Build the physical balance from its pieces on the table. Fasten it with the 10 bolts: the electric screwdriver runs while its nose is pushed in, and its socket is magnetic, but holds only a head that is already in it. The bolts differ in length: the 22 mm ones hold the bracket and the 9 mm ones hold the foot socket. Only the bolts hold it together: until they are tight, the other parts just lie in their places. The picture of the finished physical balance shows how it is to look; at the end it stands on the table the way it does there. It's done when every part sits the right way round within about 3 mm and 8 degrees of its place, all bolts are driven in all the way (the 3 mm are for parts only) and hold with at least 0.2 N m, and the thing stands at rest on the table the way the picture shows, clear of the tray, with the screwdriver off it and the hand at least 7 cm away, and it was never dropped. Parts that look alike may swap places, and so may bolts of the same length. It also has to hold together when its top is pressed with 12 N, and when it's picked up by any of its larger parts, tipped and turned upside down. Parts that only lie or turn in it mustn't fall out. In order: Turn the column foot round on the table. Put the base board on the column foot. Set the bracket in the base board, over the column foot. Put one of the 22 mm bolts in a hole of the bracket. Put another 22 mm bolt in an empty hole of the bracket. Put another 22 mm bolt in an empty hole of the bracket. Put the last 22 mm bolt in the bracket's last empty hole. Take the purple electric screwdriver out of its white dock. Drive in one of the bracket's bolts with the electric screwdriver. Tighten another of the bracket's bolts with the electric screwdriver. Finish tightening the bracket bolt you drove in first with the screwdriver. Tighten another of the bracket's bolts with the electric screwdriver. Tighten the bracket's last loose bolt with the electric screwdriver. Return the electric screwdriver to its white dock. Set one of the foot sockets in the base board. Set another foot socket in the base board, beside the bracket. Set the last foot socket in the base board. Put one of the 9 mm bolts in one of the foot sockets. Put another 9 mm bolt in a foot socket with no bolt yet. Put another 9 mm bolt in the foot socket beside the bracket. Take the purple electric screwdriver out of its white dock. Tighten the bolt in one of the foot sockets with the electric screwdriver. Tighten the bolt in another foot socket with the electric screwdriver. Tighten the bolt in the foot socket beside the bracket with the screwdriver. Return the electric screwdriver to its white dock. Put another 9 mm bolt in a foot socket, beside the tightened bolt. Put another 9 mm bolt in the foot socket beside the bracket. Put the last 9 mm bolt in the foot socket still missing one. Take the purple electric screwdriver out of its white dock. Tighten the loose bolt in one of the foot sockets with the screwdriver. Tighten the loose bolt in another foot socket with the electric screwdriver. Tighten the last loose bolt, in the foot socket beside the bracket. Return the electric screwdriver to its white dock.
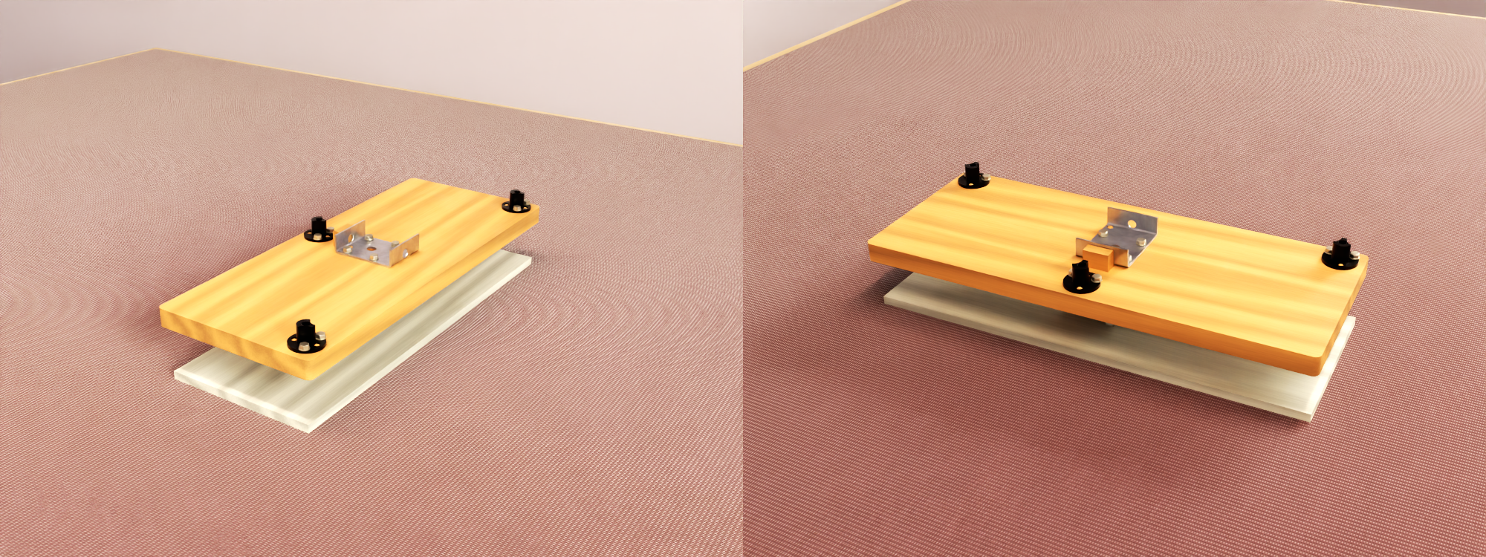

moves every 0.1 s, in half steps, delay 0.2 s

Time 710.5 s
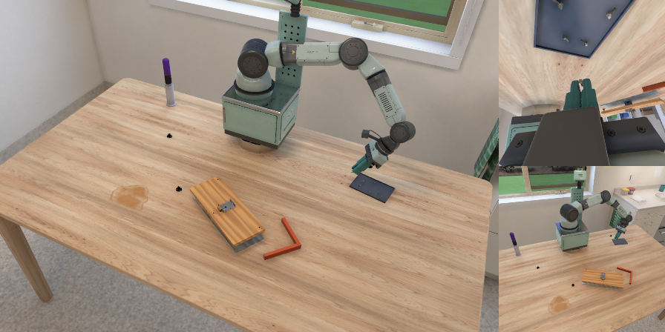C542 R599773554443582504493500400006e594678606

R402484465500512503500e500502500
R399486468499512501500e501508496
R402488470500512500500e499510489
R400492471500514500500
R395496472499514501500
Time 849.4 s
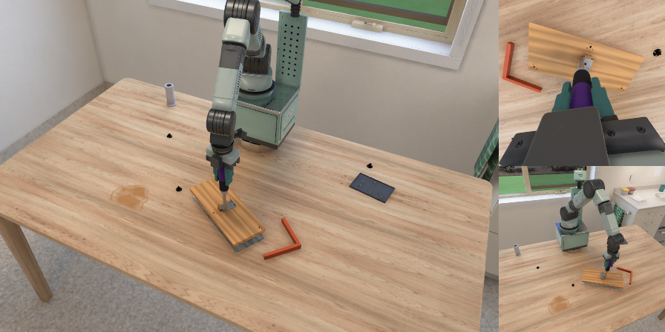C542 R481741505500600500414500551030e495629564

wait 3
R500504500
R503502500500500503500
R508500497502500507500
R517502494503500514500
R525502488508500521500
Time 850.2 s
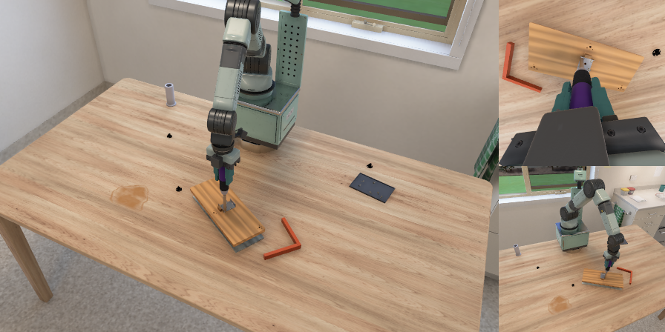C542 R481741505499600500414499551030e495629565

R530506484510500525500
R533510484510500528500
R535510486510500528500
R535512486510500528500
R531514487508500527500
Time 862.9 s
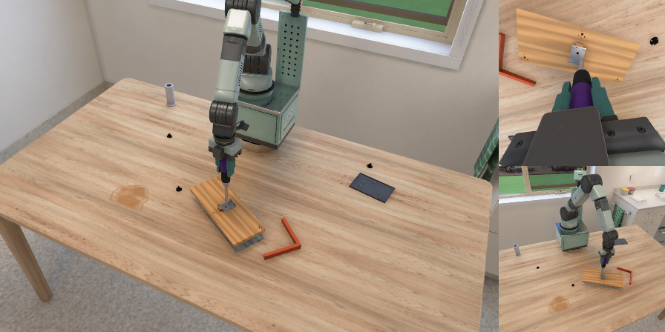C542 R482741514500600499415500553030e495623570

hold
R500508503
hold
R500508503
hold
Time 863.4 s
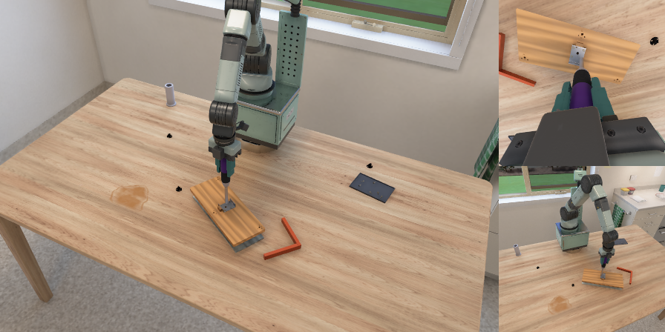C542 R482741514500600499415500553030e495624570

R500510503
hold
hold
hold
hold
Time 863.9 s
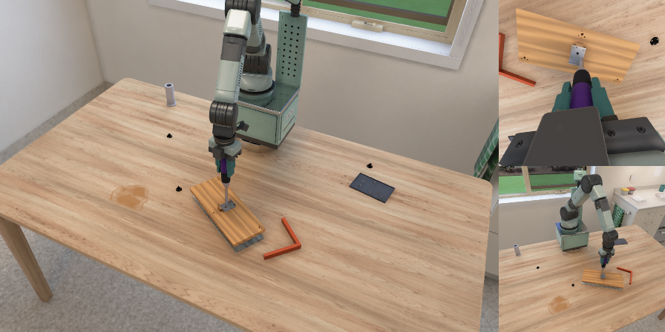C542 R482741514500600499415500553030e495624570

hold
hold
hold
hold
R499510501
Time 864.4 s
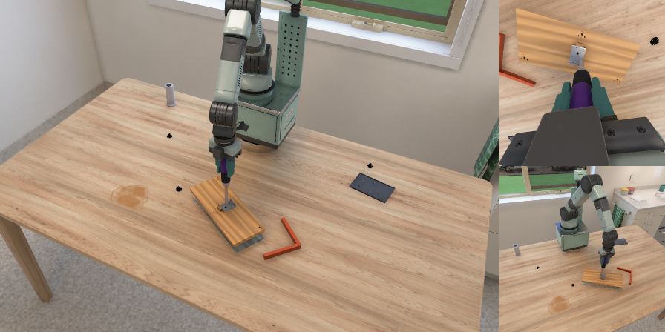C542 R482741514500600499415500553030e495624570

hold
hold
R500508503
hold
hold
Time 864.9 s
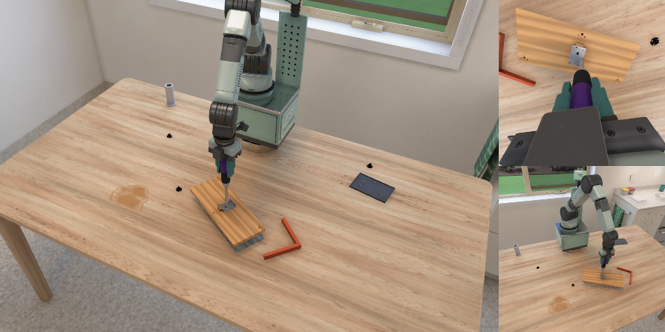C542 R482741514500600499415500552030e495624570

hold
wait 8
R500504503
R497502503501500499500
R492500503500500494500
R485500505498500490500
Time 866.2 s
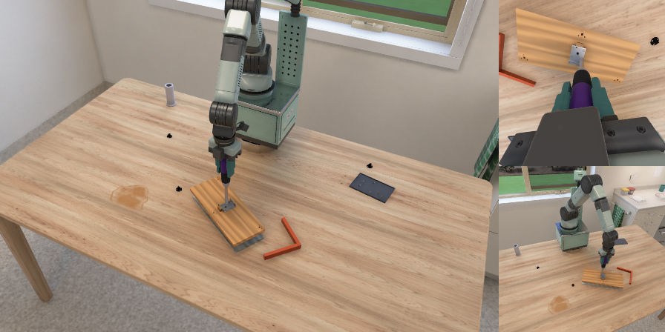C542 R482741514500600499415500553030e495624570

R478504507498500482500
R471506508497500476500
R465508509496500472500
R464510510494500471500
R462514512494500471500
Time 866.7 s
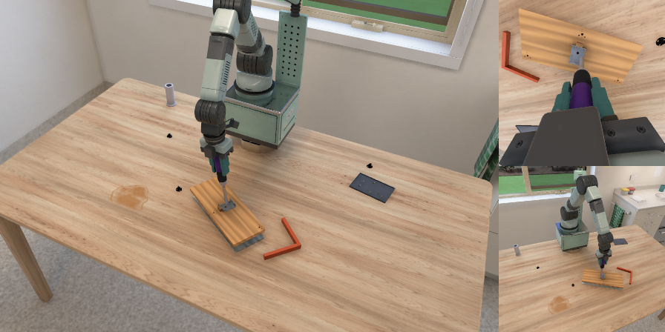C542 R477741515513599496416513553030e485624572

R466514510495500473500
R471514508496500478500
R475512507496500480500
R483506504498500487500
R492500503500498494500
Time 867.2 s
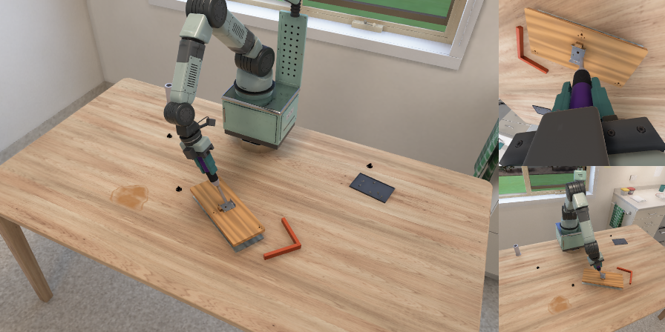C542 R468743517538592491422537551030e466630576

R496492502
R496486502501500499500
R494484500
R494484500
R494490500
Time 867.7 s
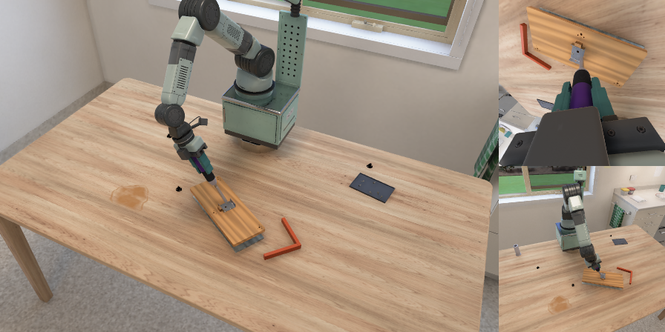C542 R465742518544589490425542550030e462632577

hold
hold
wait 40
R500496500
R496480504
R491460510
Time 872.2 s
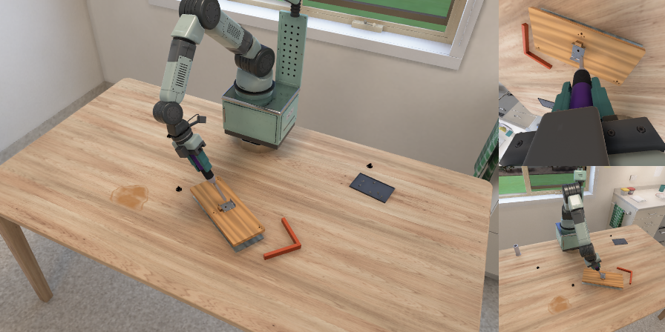C542 R464741518544589490425542551030e462631578

R471442525500504503500
R452434543502506504500
R437438557502508504500
R432450565502508504500
R430460571502508507500
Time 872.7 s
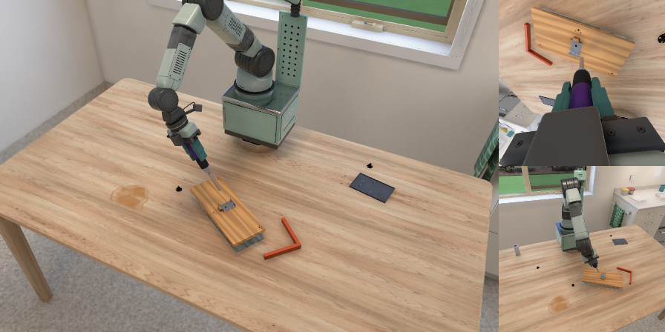C542 R459730523542590490425541552030e464625584

R431464575502510507500
R433468579503510506500
R436474582503510506500
R436478585503510508500
R437480586503510508500
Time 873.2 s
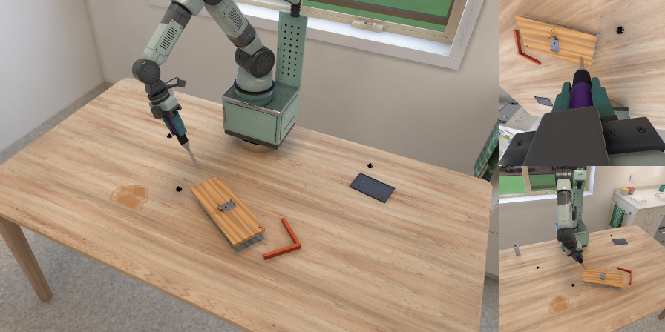C542 R441719542536592488428536559030e466618597

R440482589505510507500
R445484590503510506500
R448484593503512506500
R452484597505512507500
R455488597505510507500
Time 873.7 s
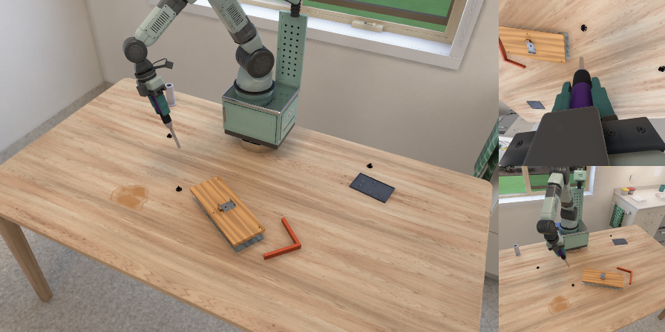C542 R425715565529595487432530566030e467614607

R456490601503510508500
R461492602505510507500
R462492604505512507500
R468496601505512507500
R469498602505510507500
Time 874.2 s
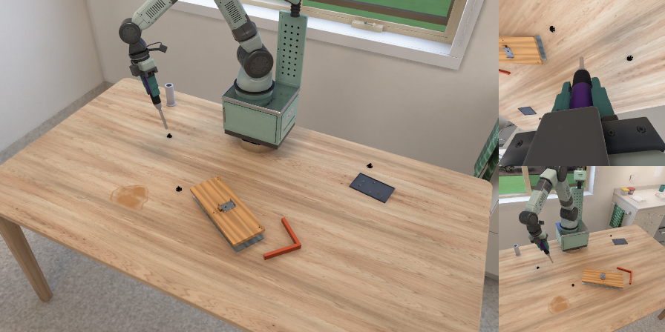C542 R413712591522597488437524574030e468612615

R472498605505510507500
R474498609505510507500
R478498607506510508500
R482500608507510507500
R487502610506512505500
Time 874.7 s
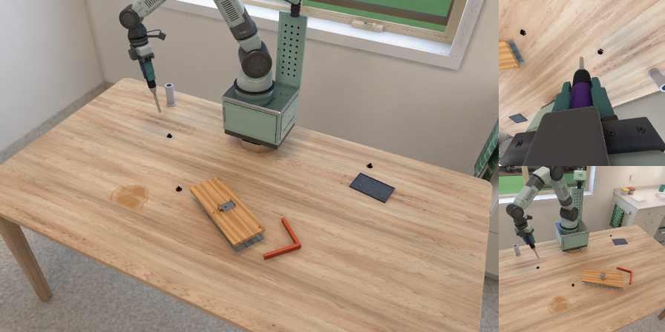C542 R405711618515598489443517581030e467612623

R491502608505510507500
R495502609505510507500
R499504608506510505500
R502508607506510505500
R506510612506510505500
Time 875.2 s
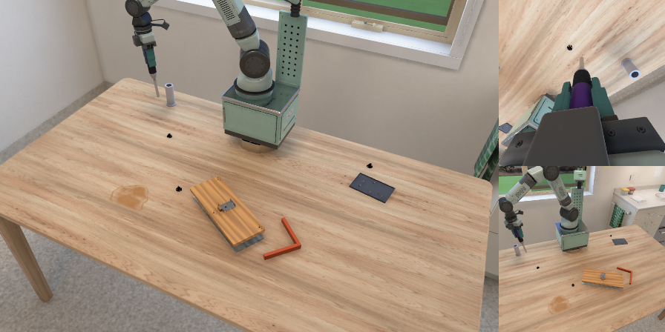C542 R402712647508599493450510586030e465613630

R509510606504508504500
R512512608504508504500
R514516600506508505500
R517522597506508505500
R516526571504506504500
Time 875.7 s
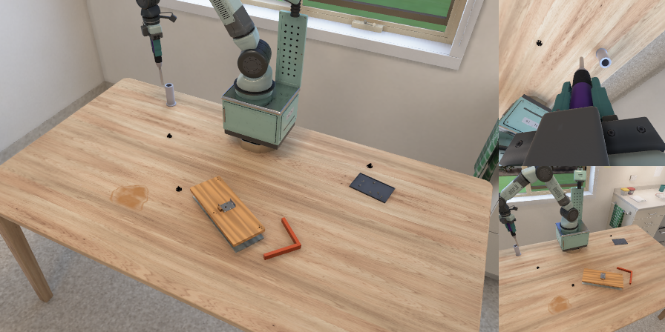C542 R403715675503600497457504590030e461616639

R511528548
R505518521501502501500
R503506508
hold
hold
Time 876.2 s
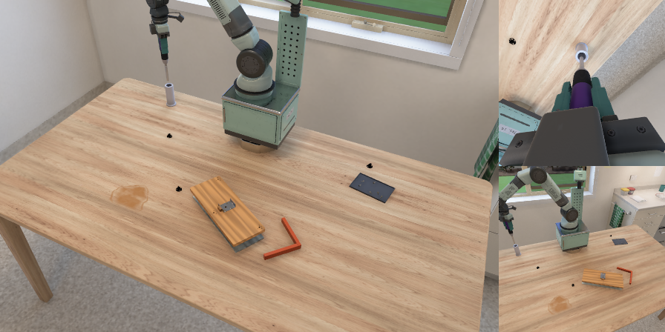C542 R407722691500600500462500592030e458619646

hold
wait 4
R500506500
R500526500
R500548500
R500568500
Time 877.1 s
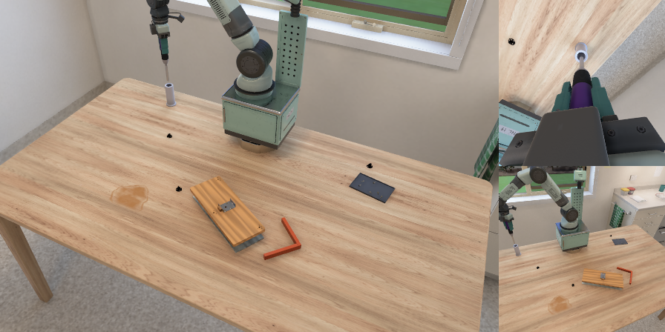C542 R407722692500600500462500592030e458619646

R500576500
R503578500
R501574499
R500558500
R500538500
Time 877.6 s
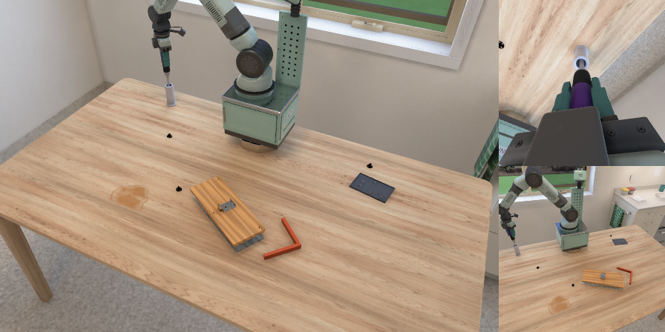C542 R407739692500600500462500592030e451626650

R500518500
hold
hold
hold
hold
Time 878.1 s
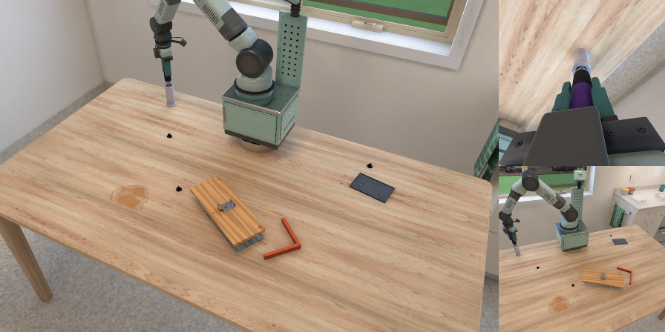C542 R407749692500600500462500592030e446630653

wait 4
R500500500
R499502499
R499504499
R500504500
R500504500
R500504500
R500506500
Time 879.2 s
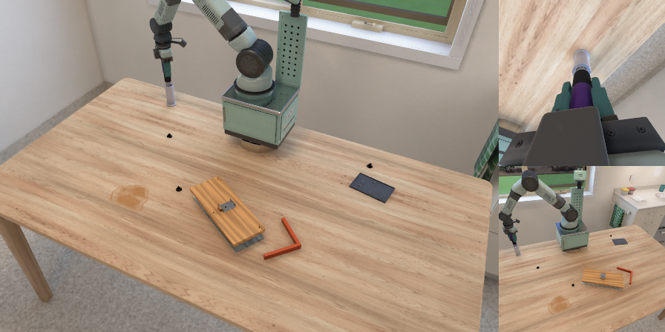C542 R407750692500600500462500592030e446631653

R501506501
R501508501
hold
R499502501
hold
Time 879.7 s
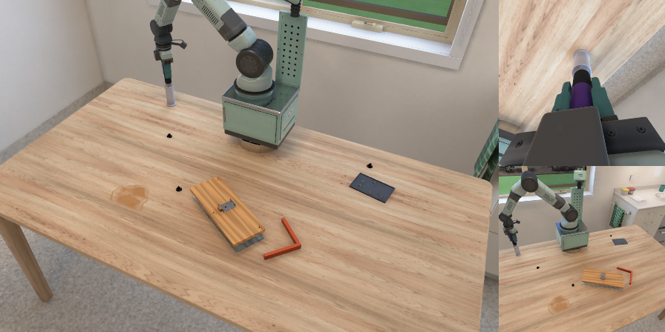C542 R407752691500600500462500592030e445632654

hold
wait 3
R499500501501500501532
hold
hold
hold
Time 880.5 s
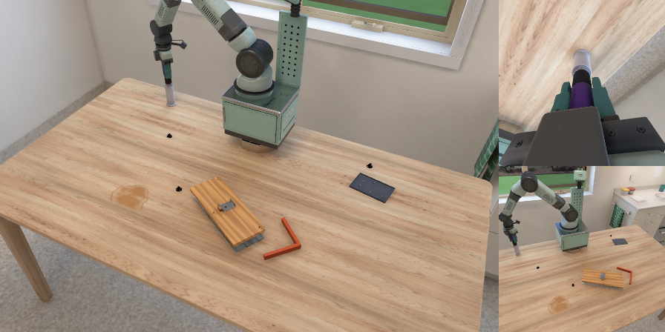C542 R407752692500600500462500592040e445632654

hold
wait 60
R500492500
R500474500
R500448500
R499424499
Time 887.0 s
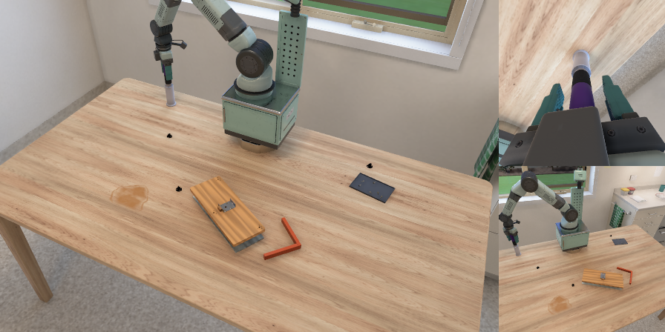C542 R407752692500600500462500592062e445632654

R500410497500498500500
R501400496500496500500
R502414480500480500500
R502438456500456500500
R507468436499438499500
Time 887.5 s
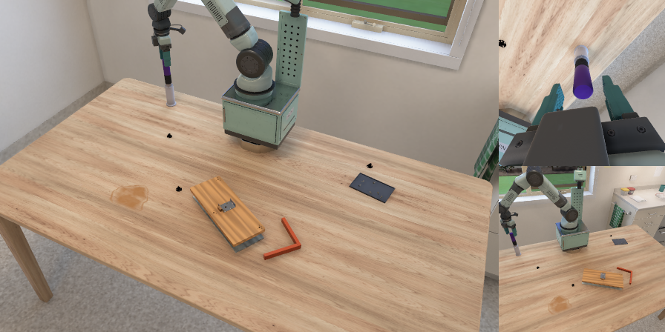C542 R407732691499600500460500592062e454622648

R510486430499430499500
R510496430500430500500
R507504430500430500500
R505510429500430500497
R505516432500432500507
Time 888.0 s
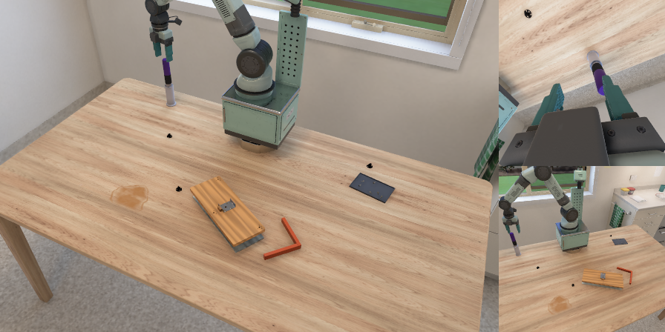C542 R409723676500600500420500560062e464615642

R508520429500430500490
R508528429500430500500
R507534430500432500486
R507542430500432500500
R508550429500430500491
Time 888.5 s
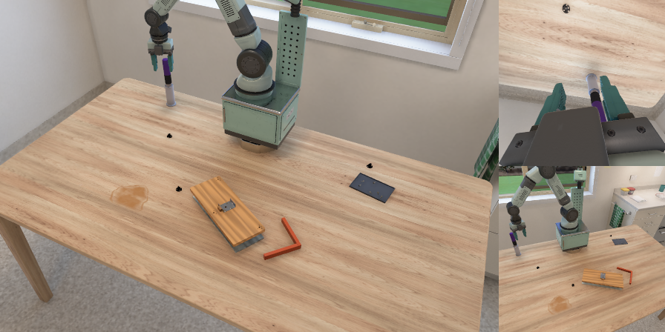C542 R411728658500600500400500500052e467613639

R508558432500432500500
R508570432500434500494
R507582439500438500500
R506590446500446500500
R504594455500456500500
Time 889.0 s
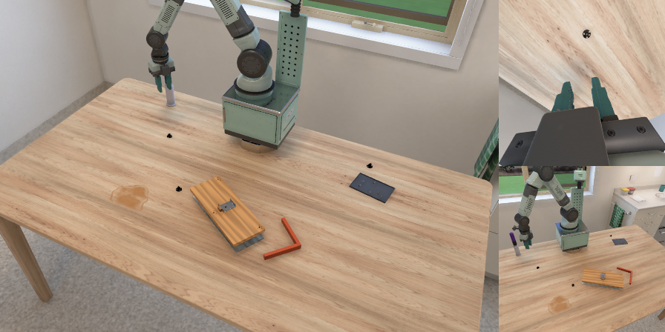C542 R413742640500600500419500442030e460616637

R504598463500464500500
R502602472499472501500
R502600480499480501500
R502596489500488500500
R500578497500494500500
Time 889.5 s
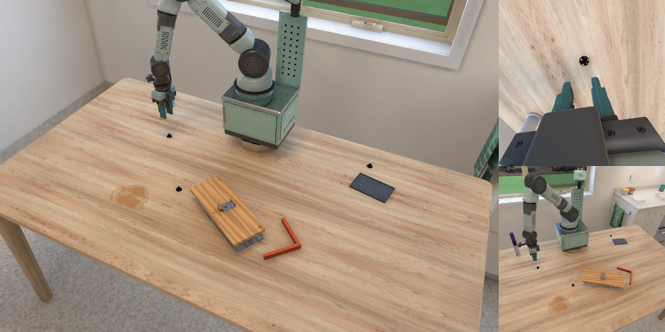C542 R414767629500600500447500415030e440631633

R500558500
R500536500
hold
R499502501
hold
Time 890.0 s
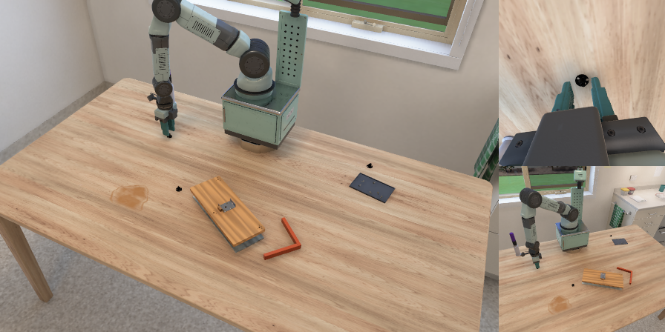C542 R414785627500600500452500412030e428646629

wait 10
R500500500500500500492
R500506500
R500514500
R500518500500500500497
R500516500
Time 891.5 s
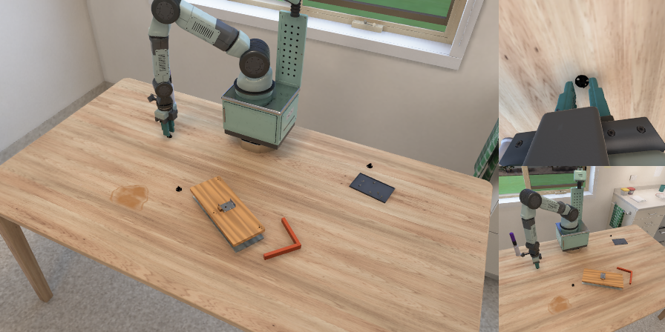C542 R414786627500600500452500412022e428647629

R500510500
hold
hold
R500500500500500500492
hold
